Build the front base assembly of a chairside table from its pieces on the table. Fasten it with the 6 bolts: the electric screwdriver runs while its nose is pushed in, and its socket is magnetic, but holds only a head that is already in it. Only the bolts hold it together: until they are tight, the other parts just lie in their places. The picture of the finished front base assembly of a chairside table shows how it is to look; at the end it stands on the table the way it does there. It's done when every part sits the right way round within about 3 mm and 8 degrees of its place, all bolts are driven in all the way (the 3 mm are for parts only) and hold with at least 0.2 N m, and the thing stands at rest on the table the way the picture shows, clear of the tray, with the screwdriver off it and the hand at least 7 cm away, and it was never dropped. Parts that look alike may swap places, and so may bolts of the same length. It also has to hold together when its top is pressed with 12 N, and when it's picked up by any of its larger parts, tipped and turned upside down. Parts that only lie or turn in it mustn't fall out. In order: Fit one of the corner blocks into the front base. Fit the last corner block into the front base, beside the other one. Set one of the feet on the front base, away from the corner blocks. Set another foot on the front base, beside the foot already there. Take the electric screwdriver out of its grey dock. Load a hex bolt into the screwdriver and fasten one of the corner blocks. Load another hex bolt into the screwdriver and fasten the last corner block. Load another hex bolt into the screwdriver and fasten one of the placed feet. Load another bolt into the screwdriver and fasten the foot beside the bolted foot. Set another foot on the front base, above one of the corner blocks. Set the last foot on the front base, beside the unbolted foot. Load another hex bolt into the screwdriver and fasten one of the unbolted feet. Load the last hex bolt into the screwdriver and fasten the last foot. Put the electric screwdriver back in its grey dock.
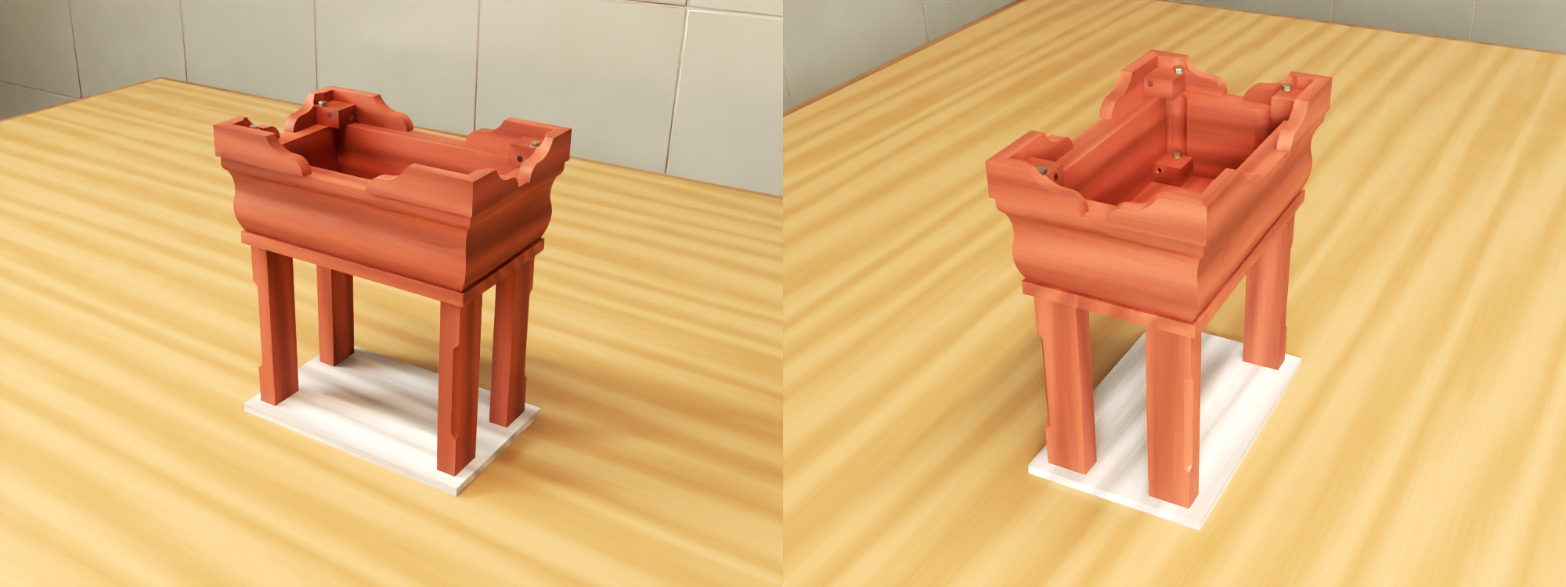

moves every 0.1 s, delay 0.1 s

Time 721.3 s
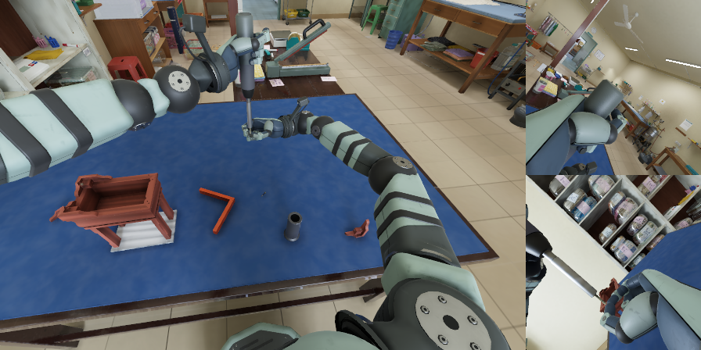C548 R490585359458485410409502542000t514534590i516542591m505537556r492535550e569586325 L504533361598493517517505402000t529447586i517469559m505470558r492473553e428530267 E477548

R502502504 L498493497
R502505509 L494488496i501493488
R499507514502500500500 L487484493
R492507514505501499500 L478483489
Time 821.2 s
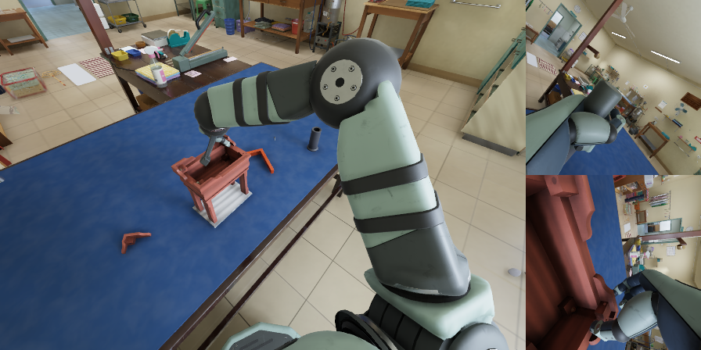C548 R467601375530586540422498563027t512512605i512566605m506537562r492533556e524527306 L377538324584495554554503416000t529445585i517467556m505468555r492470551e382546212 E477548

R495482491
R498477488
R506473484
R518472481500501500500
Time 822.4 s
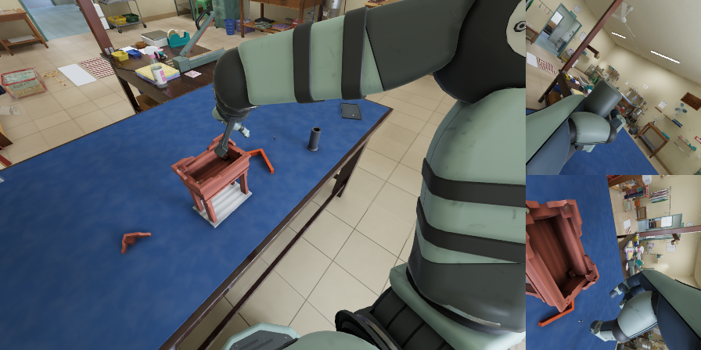C548 R484578357533587538424500566027t512512605i512566605m506537562r492533556e543511291 L377538324584495554554503416000t529445586i517467556m505468555r492470551e382547213 E477548

R502500499
Li501494492
hold
Lr499492493 B500500501
Lm501493492 B500499507
B500496517
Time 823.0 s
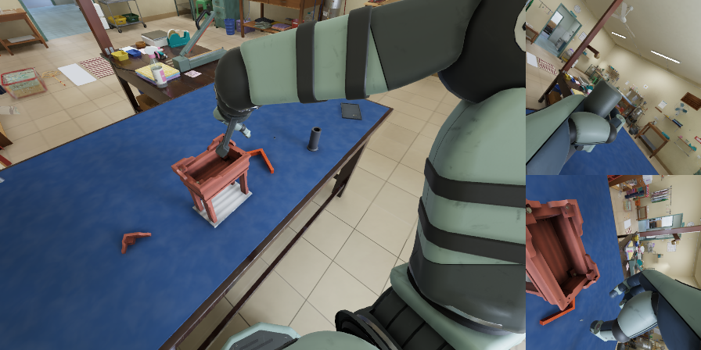C548 R484578357533587538425500566027t512512605i513566605m506537562r492533556e543511291 L377538324584495554554503416000t529445585i517467556m504468555r492470551e382547212 E477548

Lt499498499 B500494527
B500493537
B500491546
B500489554
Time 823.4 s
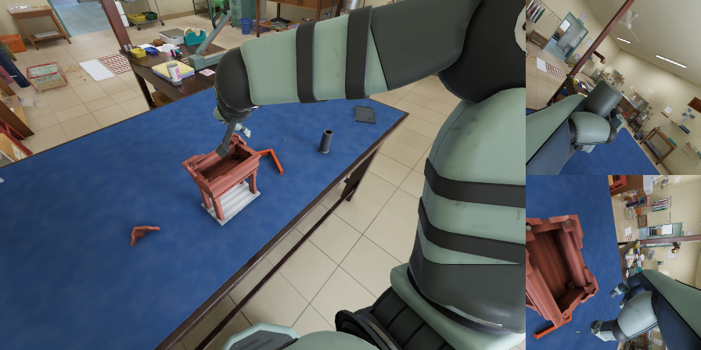C548 R484578357533587538424500566027t512512605i512566605m506537562r492533556e543511291 L377538324584495554554503416000t529445585i517467556m505468555r492470550e382546212 E477548

B500487562
Lr500491494 B500486568
B501485572
Lt500499499 B501485575
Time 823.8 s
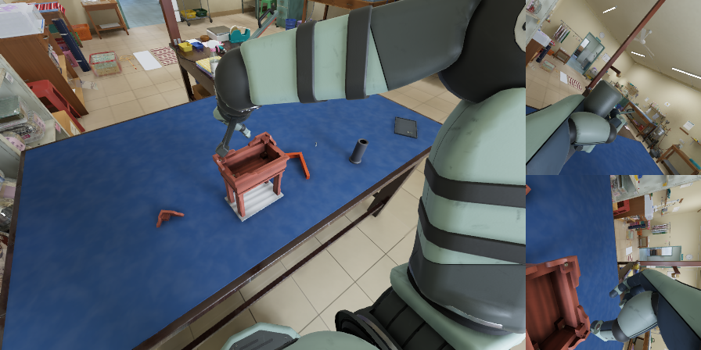C548 R484578357533587538425500566027t512512605i512566605m506537562r492533556e543511291 L377538324584495554554503416000t529445585i517467556m505468555r492470550e382547212 E477548

B500485577
B500484578
B501484578
Lr499492494 B501485576
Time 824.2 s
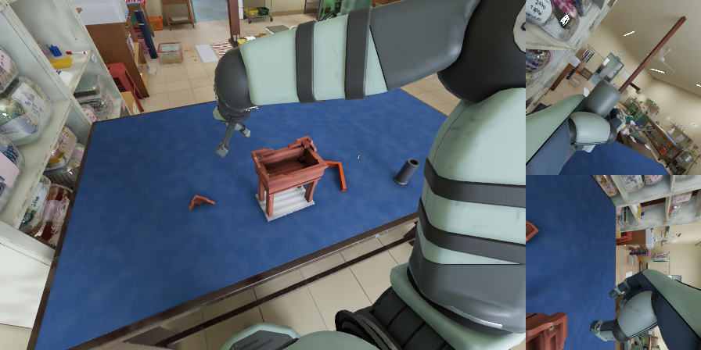C548 R484578357533587538425500566027t512512605i512566605m506537562r492533556e543511291 L377538324584495554554503416000t529445585i517467556m505468555r492470550e383547212 E477548

Lt499498500 B500486571
B500486566
B501488560
B501490552
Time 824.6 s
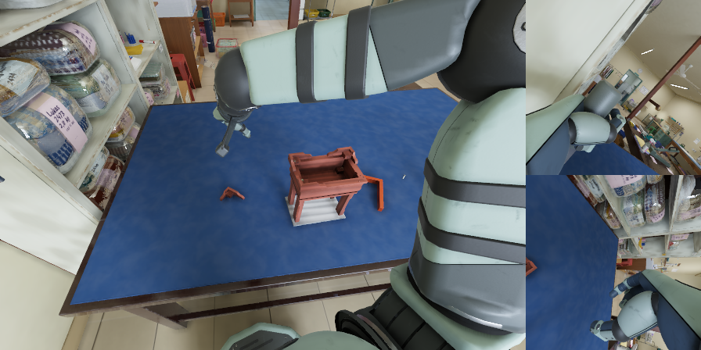C548 R484578357533587538425500566027t512512605i513566605m506537562r492533556e543511291 L377538324584495554554503416000t529445586i517467556m505468555r492470550e382547213 E477548

B500491544
Lt499498498 B499493535
Li501495491 B500495525
B500497514
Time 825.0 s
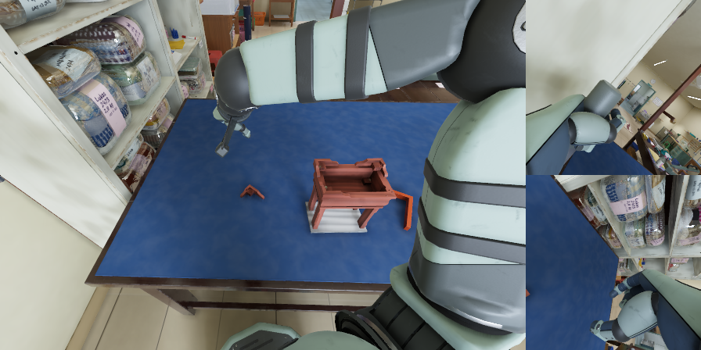C548 R484579357533587538425500566027t512512605i512566605m506537562r492533556e543511291 L377538324584495554554503416000t529445586i517467556m505468555r492470550e382547212 E477548

hold
hold
hold
hold
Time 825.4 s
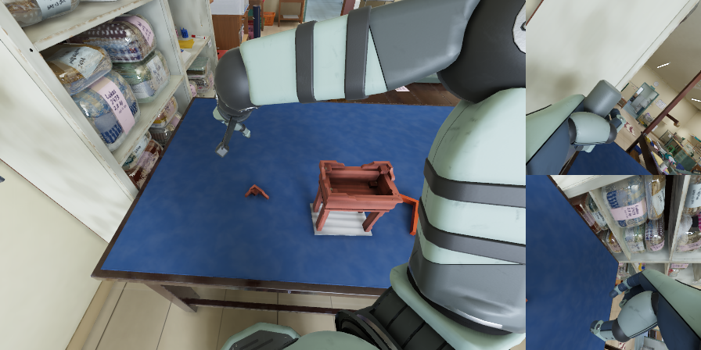C548 R484578357533587538425500566027t512512605i512566605m506537562r492533556e543511291 L377538324584495554554503416000t529445586i517467556m505468555r492470550e382547212 E477548

hold
hold
Lt499498498i500494492
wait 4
Lt499498499
hold
hold
Lr499491495
Lt499498499
hold
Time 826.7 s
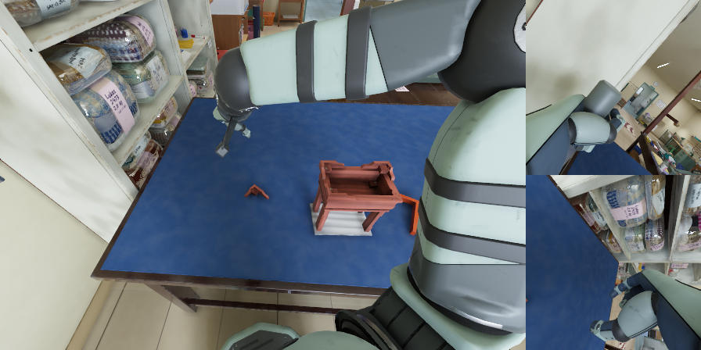C548 R484578357533587538425500566027t512512605i513566605m506537562r492533556e543511291 L377538324584495554554503416000t529445585i517467556m505468555r492470551e382547212 E477548

Lt500498500i501495491
Lr499492494
hold
hold
Lt499498498
hold
hold
Lt499498498r500492494
hold
hold
Li501494492
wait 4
Lr499492493
hold
hold
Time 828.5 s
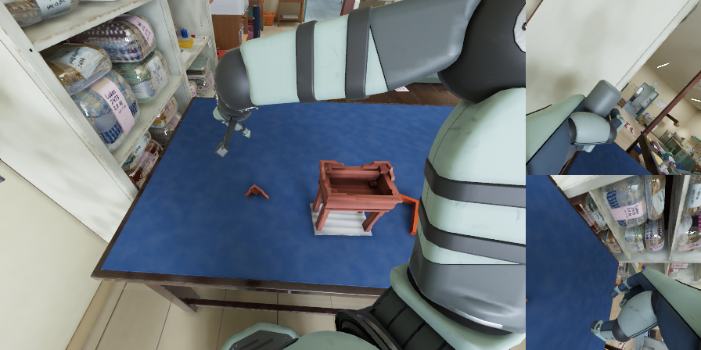C548 R484578357533587538425500566027t512512605i512566605m506537562r492533556e543511291 L377538324584495554554503416000t529445585i517467556m505468555r492470551e382547212 E477548

Lm499493493
Lt500498499
hold
hold
hold
Lm501493493r500491494
hold
Lt499498499
hold
hold
Lm500493492
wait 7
R502501499
R501506499 Lt499498498
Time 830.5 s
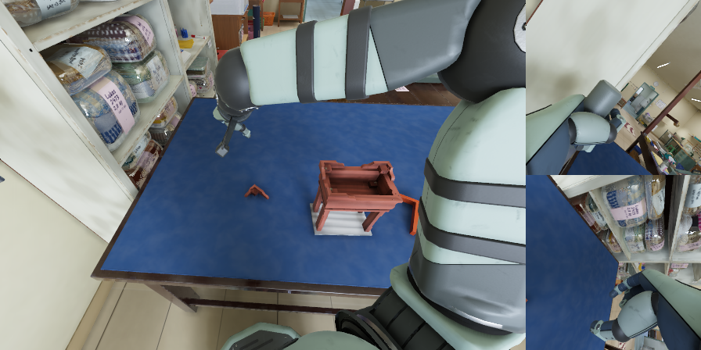C548 R484578357533587538425500566027t512512605i512566605m506537562r492533556e543511291 L377538324584495554554503416000t529445586i517467556m505468555r492470550e382547212 E477548

R501513499 Lr499491494
R500519498
R500524497
R501530497
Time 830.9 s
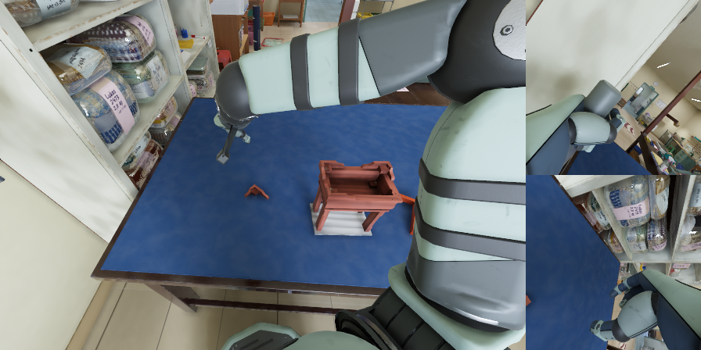C548 R484584357533587538424500566027t512512605i512566605m506537562r492533556e542512293 L377538324584495554554503416000t529445585i517467556m505468555r492470551e382547213 E477548

R502536497 Lt499498499
R501540497
R500542498500501501500
R501544500
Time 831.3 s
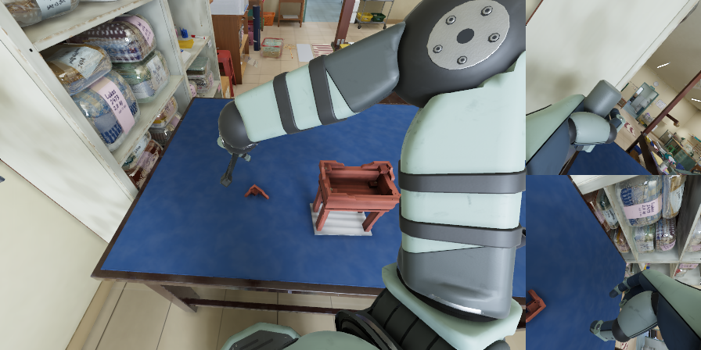C548 R483599356533587538425500566027t512512605i512566605m506537562r492533556e537516298 L377538324584495554554503416000t529445585i517467556m505468555r492470551e382547213 E477548

R502545501 Lt499498499
R504546501e484526523
R505544501
R505538501
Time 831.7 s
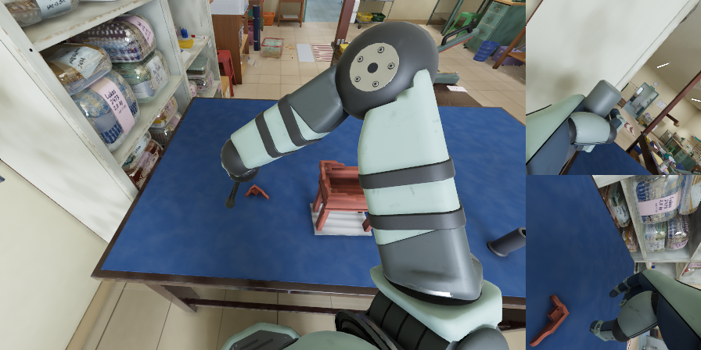C548 R484620356533587537425500566027t512512605i513566605m506537562r492533556e530525307 L377538324584495554554503416000t529445585i517467556m505468555r492470551e382547212 E477548

R504530501 Lt499498499
R504522501
R504513501
R503505501
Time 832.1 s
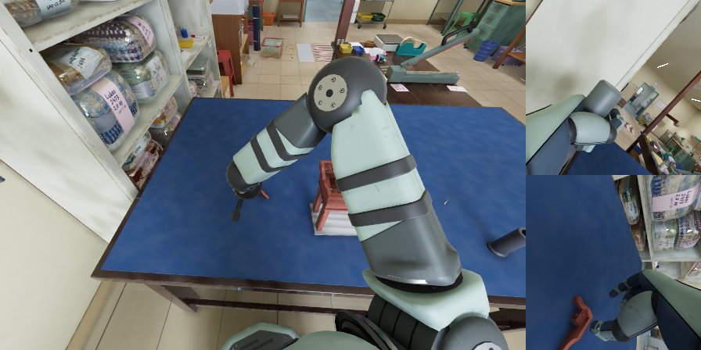C548 R485634357533587537425500566027t512512605i512566605m506537562r492533556e525534312 L377538324584495554554503416000t529445586i517467556m505468555r492470551e382547212 E477548

hold
hold
Lr499492494
hold
hold
hold
hold
hold
hold
Lt500498499
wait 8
Lt499498498
hold
hold
hold
hold
hold
Li500495491
hold
Lt499498499
R503503501
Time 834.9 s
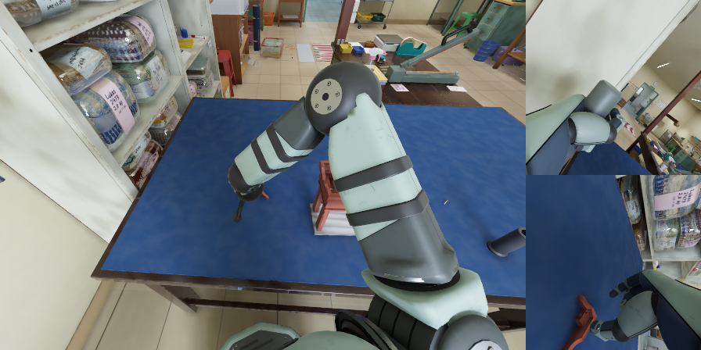C548 R485636357533587537425500566027t512512605i512566605m506537562r492533556e525535313 L377538324584495554554503416000t529445585i517467556m504468555r492470551e382547212 E477548

R505508503 Lt499498500
R506512504500501500500 Lm501493492
R507513505 Li501494491
R506512505500500500500
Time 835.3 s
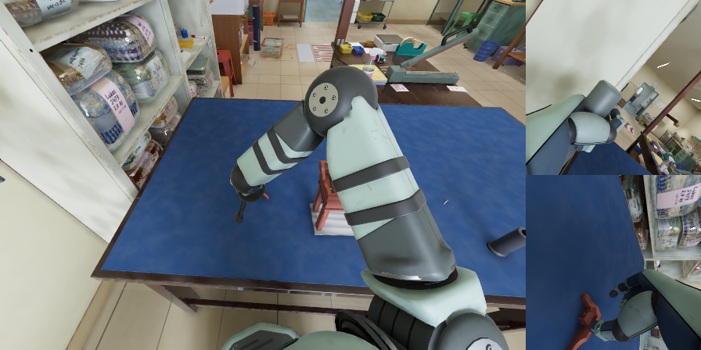C548 R487639359533587537426500567027t512512605i512566605m506537562r492533556e525537315 L377538324584495554554503416000t529445586i517467556m505468555r492470551e382547212 E477548

R506510504 Lt499498498
R506510503
R505509503 Lm500493492
R504507503 Lr500491494
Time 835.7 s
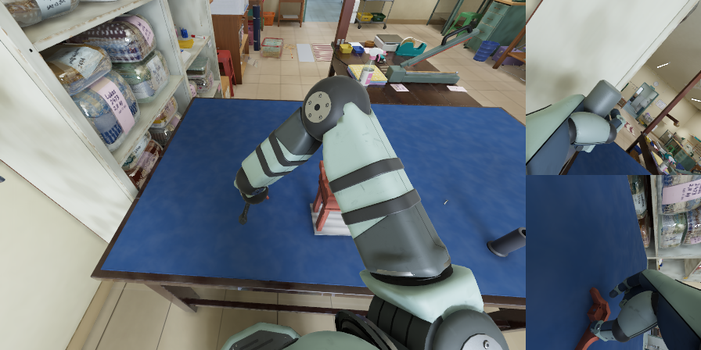C548 R489644361533587537426500567027t512512605i513566605m506537562r492533556e525541317 L377538324584495554554503416000t529445586i517467556m505468555r492470551e382547212 E477548

R504505502
R504504502 Li501494492
R503503501t500501500i500499500
R502502500t500505500i500495500 Lt500498498
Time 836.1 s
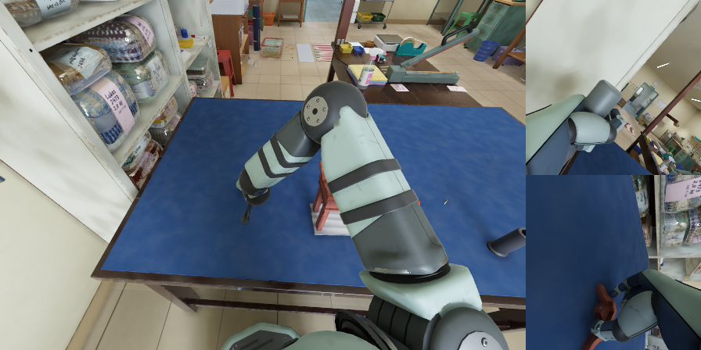C548 R490647362533587537426500567027t512512605i512566605m506537562r492533556e526543318 L377538324584495554554503416000t529445586i517467556m505468555r492470551e382547212 E477548

Rt500508500i500492500
Rt500505500i500495500 Lm500493492
Rt500505500i500494500
Rt500505500
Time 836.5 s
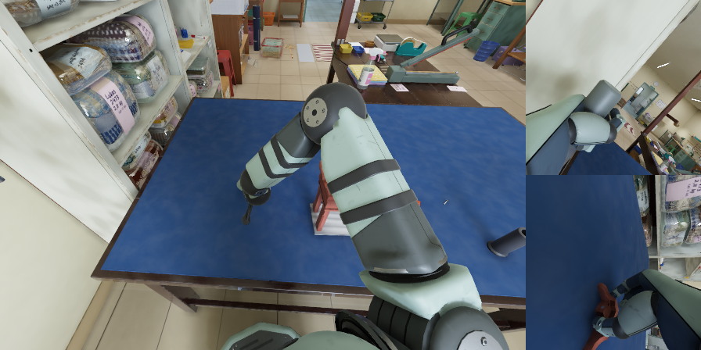C548 R490648362533587537426500567018t513518605i513560605m506537562r492533556e526544319 L377538324584495554554503416000t529445585i517467556m505468555r492470551e382547212 E477548

Rt501507499i501493499m500500499r500500499
Rt501517495i502483495m500500497r500500498
Rt502523492i504477491r500500497 Lt499498499
Rt502518494i503481493m500500497
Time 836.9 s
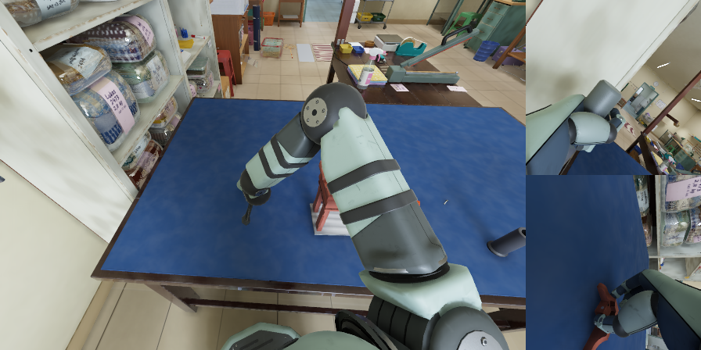C548 R490648362533587537426500567013t513522605i513557605m506537561r492533555e526544319 L377538324584495554554503416000t529445585i517467556m505468555r492470551e382547212 E477548

Rt501517495i502482494m500500497r500500498
Rt501516495i501483495r500500498 Lt499499500r499492494
Rt501516496i502484496m500500497r500500498
Rt501514496i502486496r500500498
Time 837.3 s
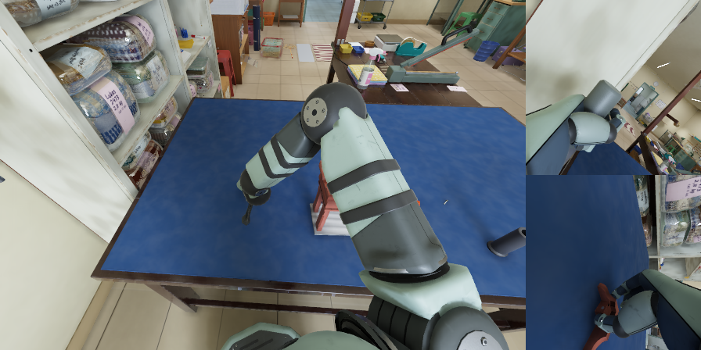C548 R490648362533587537426500567012t513522604i512556605m506537557r492533552e526544319 L377538324584495554554503416000t529445585i517467556m505468555r492470551e382547212 E477548

Rt501511497i502489497m500500497r500500498 Lm499493492
Rt500508498i501492498r500500498 Lt499498499
Rt500506499i501494499m500501498r500501498
Rt500505499m500501500r500501499e470491482 Lm500493492
Ri501495499m500500502r500502500
